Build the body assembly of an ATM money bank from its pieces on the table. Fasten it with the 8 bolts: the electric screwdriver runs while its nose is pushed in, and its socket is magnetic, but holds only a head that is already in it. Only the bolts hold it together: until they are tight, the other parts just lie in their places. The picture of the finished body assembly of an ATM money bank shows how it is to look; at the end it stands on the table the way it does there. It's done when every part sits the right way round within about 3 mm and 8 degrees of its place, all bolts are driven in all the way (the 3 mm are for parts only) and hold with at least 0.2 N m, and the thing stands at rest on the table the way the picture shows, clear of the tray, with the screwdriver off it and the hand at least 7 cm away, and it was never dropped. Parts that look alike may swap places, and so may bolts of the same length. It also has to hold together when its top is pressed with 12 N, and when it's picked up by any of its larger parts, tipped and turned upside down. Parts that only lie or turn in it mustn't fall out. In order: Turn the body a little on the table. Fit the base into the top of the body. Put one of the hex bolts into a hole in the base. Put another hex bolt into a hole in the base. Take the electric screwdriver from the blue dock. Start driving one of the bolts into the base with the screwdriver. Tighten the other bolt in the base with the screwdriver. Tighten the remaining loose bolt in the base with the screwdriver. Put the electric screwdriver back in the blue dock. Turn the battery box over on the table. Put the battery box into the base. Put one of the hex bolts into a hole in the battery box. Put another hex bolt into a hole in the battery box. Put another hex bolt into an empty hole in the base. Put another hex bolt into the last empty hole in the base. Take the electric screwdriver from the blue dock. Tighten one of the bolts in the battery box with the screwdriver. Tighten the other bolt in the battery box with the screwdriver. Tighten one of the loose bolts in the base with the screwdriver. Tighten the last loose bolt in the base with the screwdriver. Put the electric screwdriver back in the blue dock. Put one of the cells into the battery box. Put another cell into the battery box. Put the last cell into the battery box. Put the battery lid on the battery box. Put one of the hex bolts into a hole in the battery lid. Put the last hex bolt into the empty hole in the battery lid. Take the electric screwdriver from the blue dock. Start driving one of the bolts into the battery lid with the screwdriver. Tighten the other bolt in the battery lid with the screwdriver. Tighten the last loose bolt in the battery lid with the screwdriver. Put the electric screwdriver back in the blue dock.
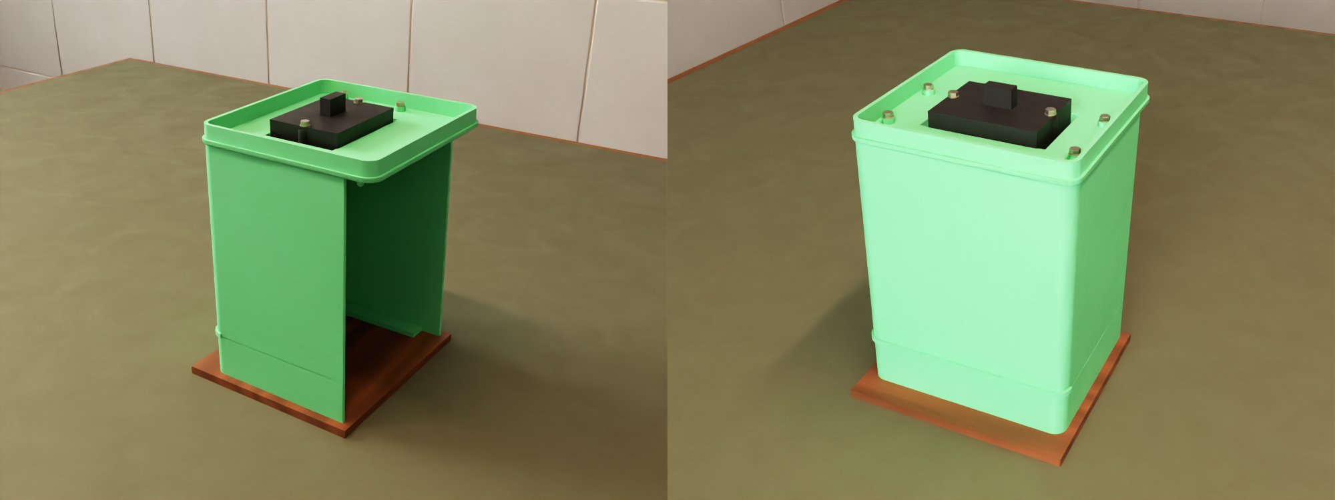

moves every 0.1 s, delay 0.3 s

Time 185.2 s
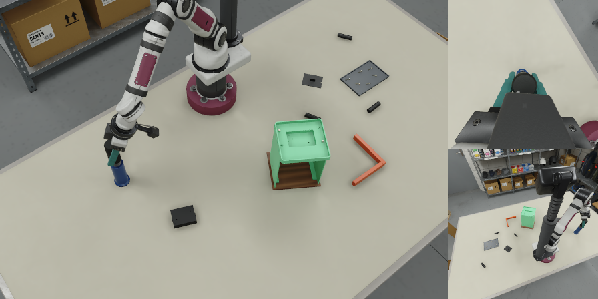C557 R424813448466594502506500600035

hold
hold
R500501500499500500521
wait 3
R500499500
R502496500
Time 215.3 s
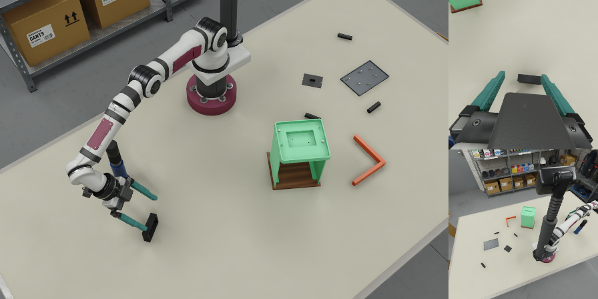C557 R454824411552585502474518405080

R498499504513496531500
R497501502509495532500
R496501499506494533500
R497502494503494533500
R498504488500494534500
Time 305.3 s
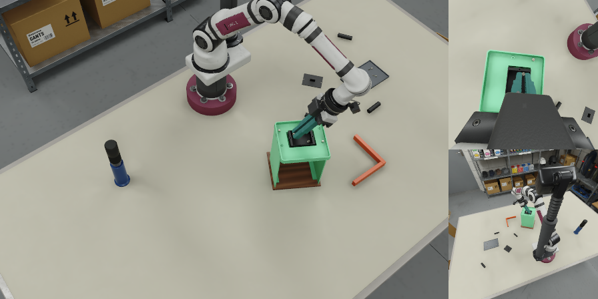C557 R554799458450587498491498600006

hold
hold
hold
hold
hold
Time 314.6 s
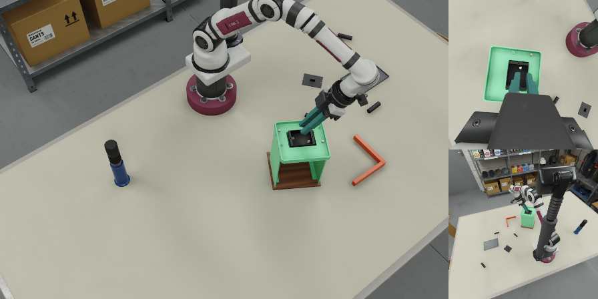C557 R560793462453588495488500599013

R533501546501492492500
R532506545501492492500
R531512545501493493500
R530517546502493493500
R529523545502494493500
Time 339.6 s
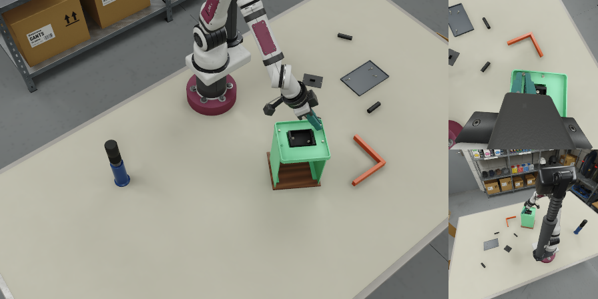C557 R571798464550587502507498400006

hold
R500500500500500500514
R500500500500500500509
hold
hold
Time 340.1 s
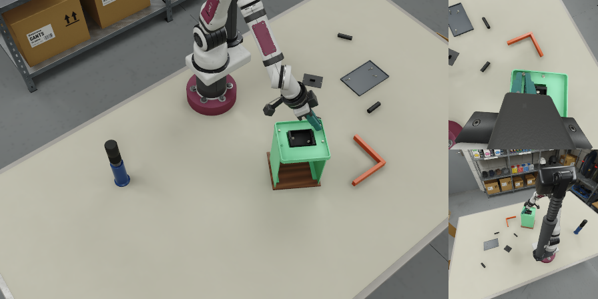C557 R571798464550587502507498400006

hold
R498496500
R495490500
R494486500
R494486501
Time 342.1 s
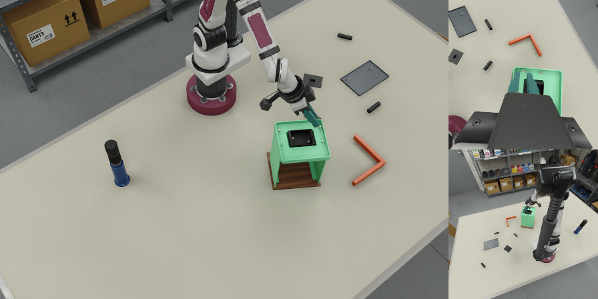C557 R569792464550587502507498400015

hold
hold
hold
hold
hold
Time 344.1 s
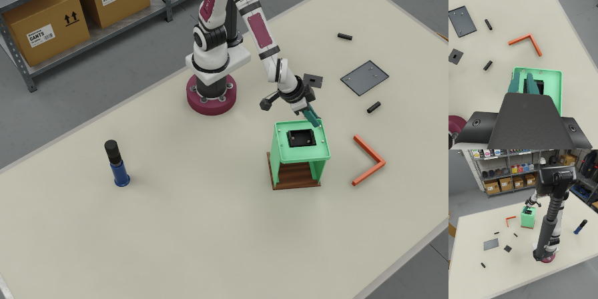C557 R569792464550587502507498400015

hold
hold
hold
hold
hold
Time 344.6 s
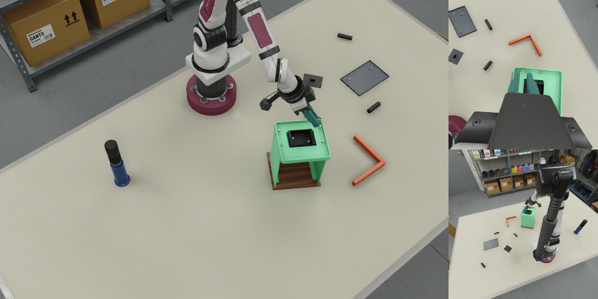C557 R569792464550587502507498400015

R501500502501500500503
R502498507502499501500
R505496514503498503496
R510494526504498506500
R515493537505498508500
R519496545505498510500
R521501548505498511500
R521507548505498511500
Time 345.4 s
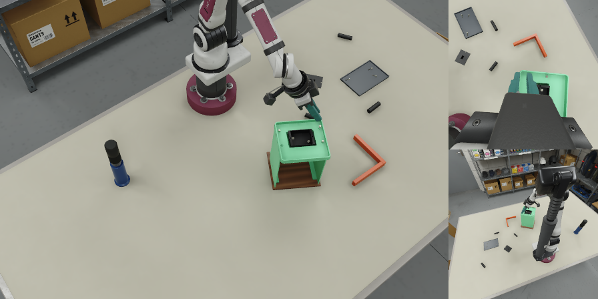C557 R572790472544589507509503400013

R521513546505498510500
R521519545504498509500
R521524544502498509500
R520528540501499508500
R520531538500499507500
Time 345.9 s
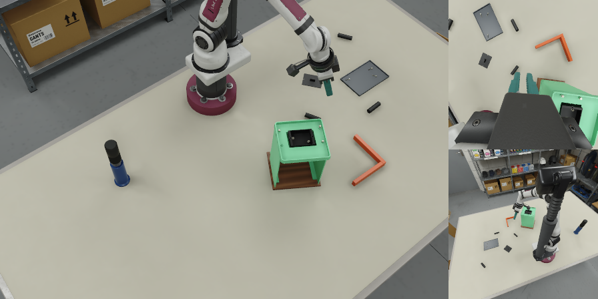C557 R583794496526596515511512401013

R521533536499499507500
R522533535499500506500
R522532534498500505500
R522532535497499504500
R522532536496499504500
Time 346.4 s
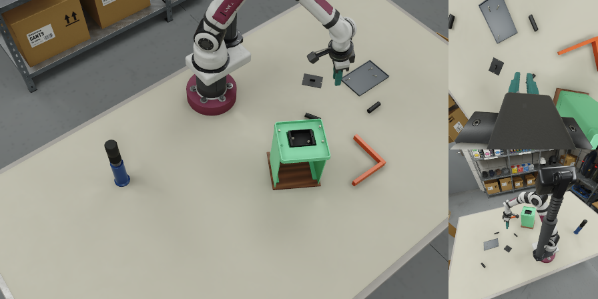C557 R594809516510599514511513401013

R522532536496499503500
R523533536496499503500
R522533535496499502500
R520532532496499501500
R517530527497499500500
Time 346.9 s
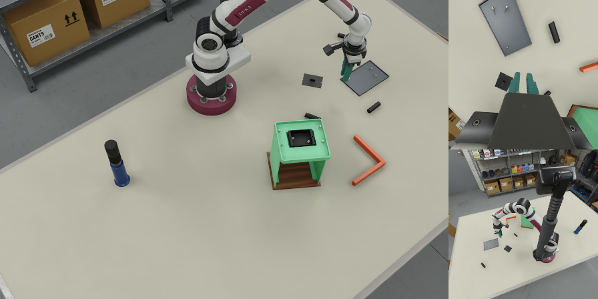C557 R606826535501600507511507401013

R511524516498499500500
R505518507
R502510502
hold
hold
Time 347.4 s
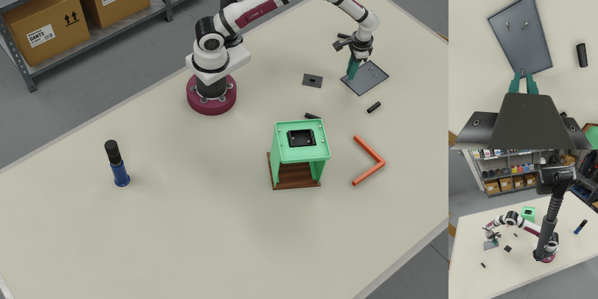C557 R614840547498600500513500401013

hold
hold
hold
hold
hold
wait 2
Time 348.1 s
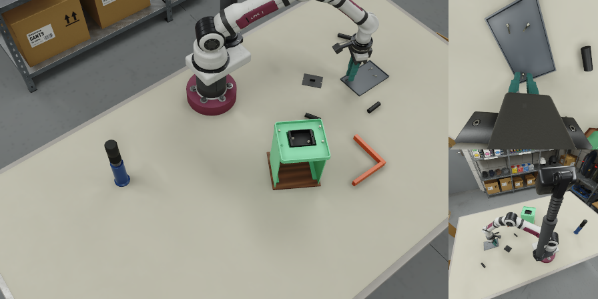C557 R614842548498600501513501401013

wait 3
R500500500500500500496
hold
R500502500
R500506500499500499500
R500509501
R500508500
R500505500
hold
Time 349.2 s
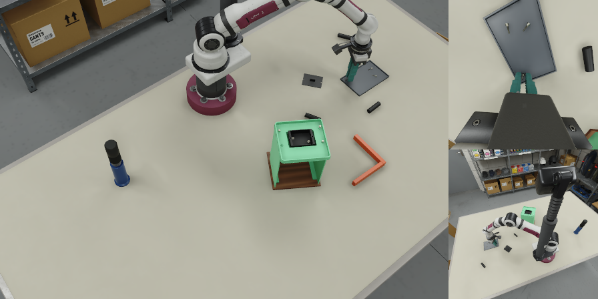C557 R614844548499600500513500401009

R500501500500500500491
hold
hold
hold
hold
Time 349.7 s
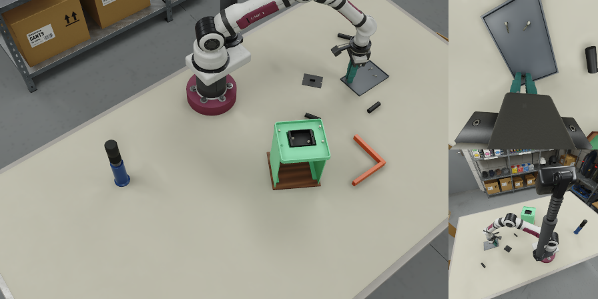C557 R614845548499600500513500401006

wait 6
R500497500500501500500
R500492500500503500500
R501491499500510500500
R501494499500520500500
R502498499500528500500
R502499500500531500500
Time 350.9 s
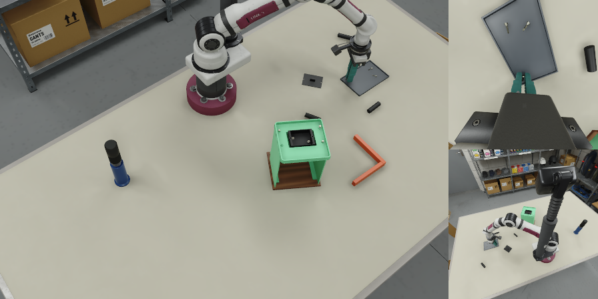C557 R614843548499600500509500400006

R502500500500532500500
R502500499500532500500
R502500499500533500500
R502500499500532500500
R502500499500532499500
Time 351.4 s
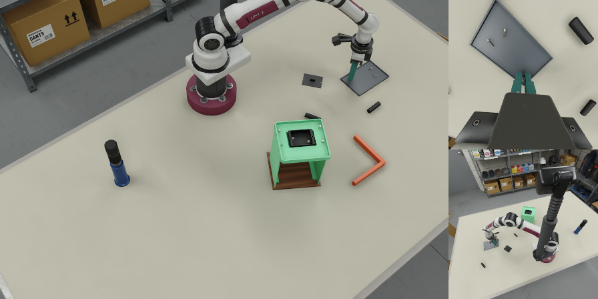C557 R615842547499600500458500409006

R503500499500533499500
R503500500500533500500
R502500500500532500500
R502500499500531500500
R502500499500531499500
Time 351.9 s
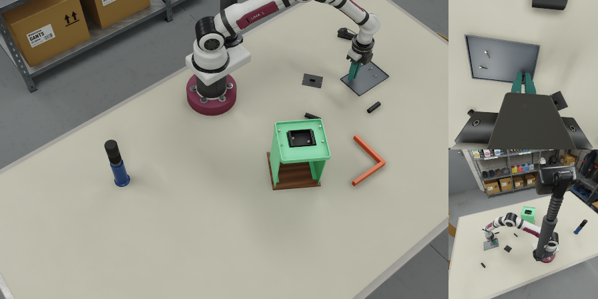C557 R616842547500600501414500449006

R502502499500526500500
R501506499500518500500
R501508500500510500500
R500507500500504499514
R500504500500501500506
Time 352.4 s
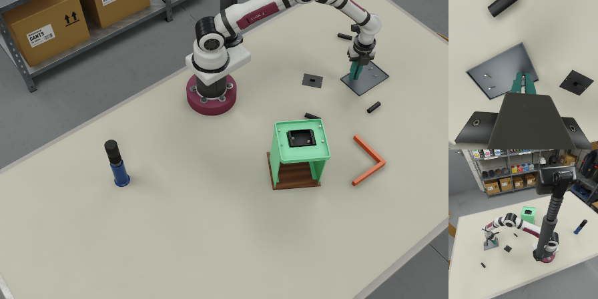C557 R617843547500600500400500499006

hold
hold
hold
hold
hold
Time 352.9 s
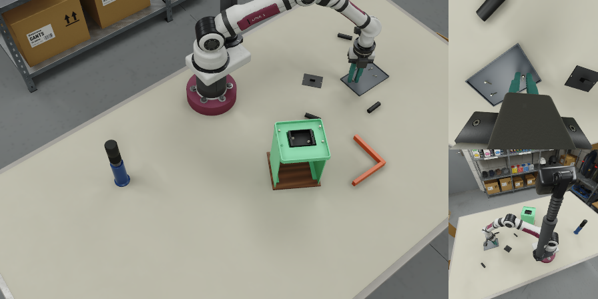C557 R617845547500600500400500505012

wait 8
R500498500
R501492500
R500486500504500502500
R498482500512501506500
R497483501520501509500
R498490502527500507500
R499498502531499504500
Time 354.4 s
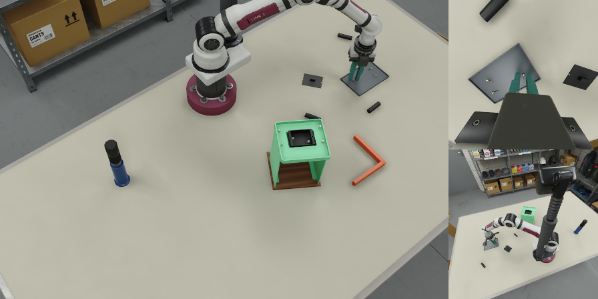C557 R617841547498600505400498505012

R500503502533500501500
R501505502532501498500
R502506502530503494500
R502505501525505492500
R502504500517505493500
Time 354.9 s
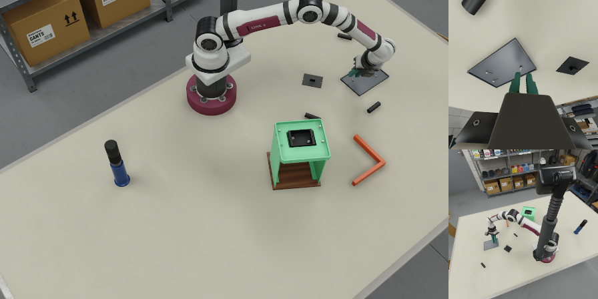C557 R616839547490585552401488501012

R502502499509503495500
hold
R500500500501501499500
R500500500
hold
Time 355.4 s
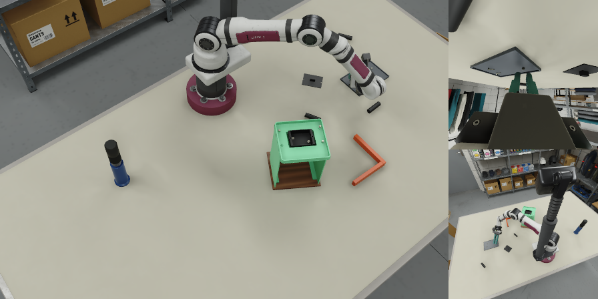C557 R617841548502564577400499504012

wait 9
R500501500
R500504500500501501500
R500507500
R500508500500501501500
R500507500
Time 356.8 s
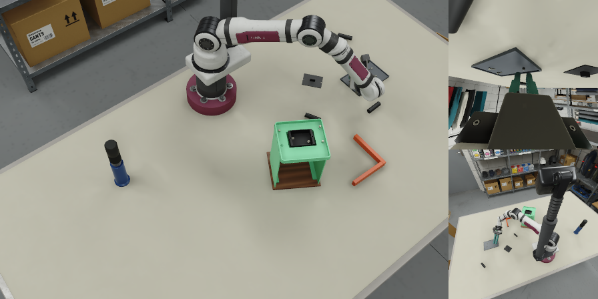C557 R617841548503564577400499505012

hold
hold
R500500500500500500488
hold
hold
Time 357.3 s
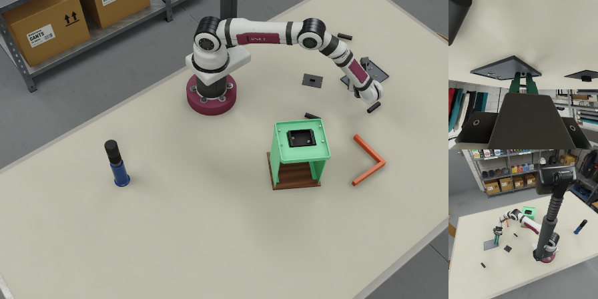C557 R617844548503564577400498506012

hold
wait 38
R500494500
R499486498
R491478491498501503500
R482473483496502507500
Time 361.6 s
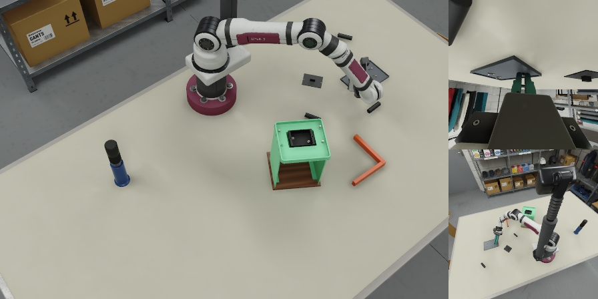C557 R617843548503564577400498506006

R472471475494502510500
R466472469492503512500
R464472467491504513500
R465472466490504514500
R465474465489505514500
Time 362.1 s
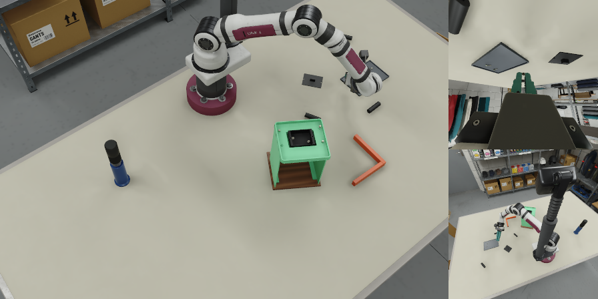C557 R606829538500570571402488512006

R465475465489506514500
R465474466489507514500
R465473467488508515500
R466473467487509515500
R466473466486509514500
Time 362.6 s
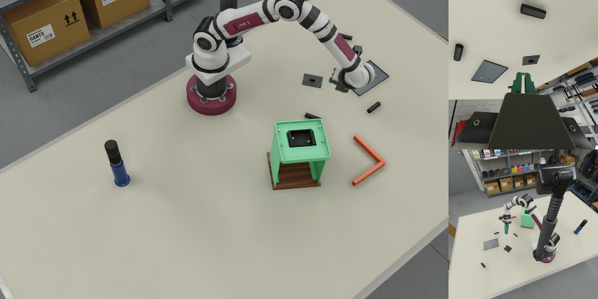C557 R590817521492580559408471526006

R466473465486510514500
R466473465485512514500
R467475464484514513500
R468477461483515513500
R468480458482516514500
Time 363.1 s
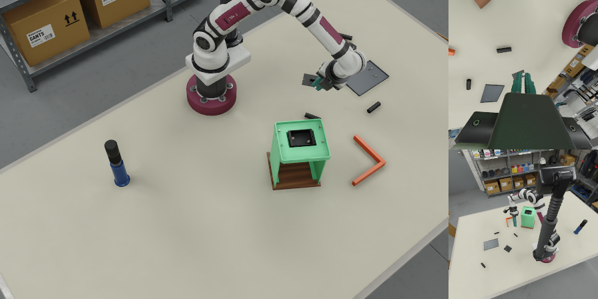C557 R571801502480589540425460553006

R469483455480517515500
R470488451479518515500
R473492448478518514500
R479499445477518513500
R485506445477518512500
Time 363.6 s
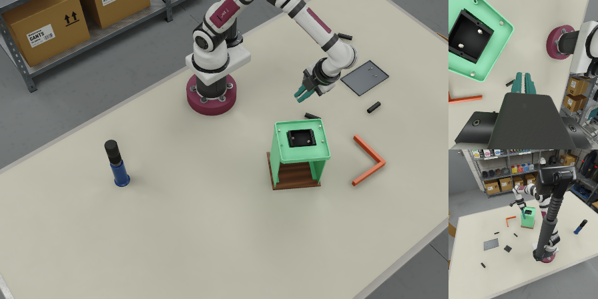C557 R554791480468593519456468584006

R488509448478517510500
R490510454480514508500
R493510470486508505500
R497510486492503502500
R500507495
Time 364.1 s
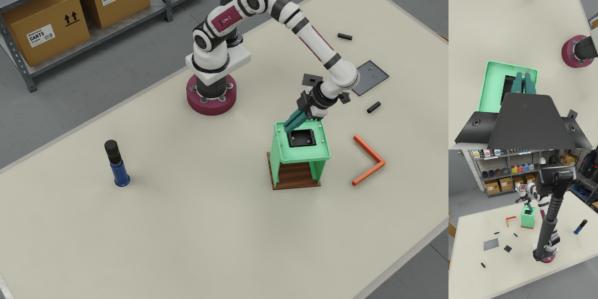C557 R546793454452588498489496599006

R501503498499500500500
hold
R500500500
hold
hold
